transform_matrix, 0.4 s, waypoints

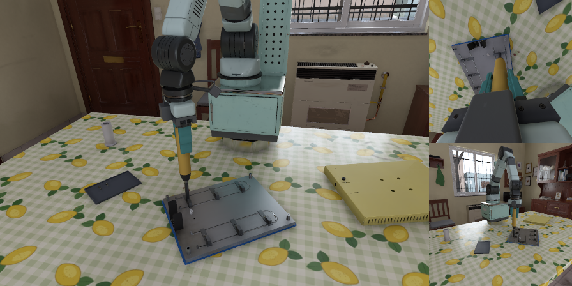R 422 -96 952, 0 0 -100, -79 -61 0, 32. Camera 1001 154 1282, -85 -25 -46, -26 96 -4
matrix: 0.609 -0.793 -0.004 0.422 -0.793 -0.609 0.003 -0.096 -0.005 0.001 -1.000 0.952; gripper: 0.032

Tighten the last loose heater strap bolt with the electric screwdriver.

matrix: 0.602 -0.799 -0.003 0.421 -0.799 -0.602 0.004 -0.096 -0.005 -0.001 -1.000 0.951; gripper: 0.000
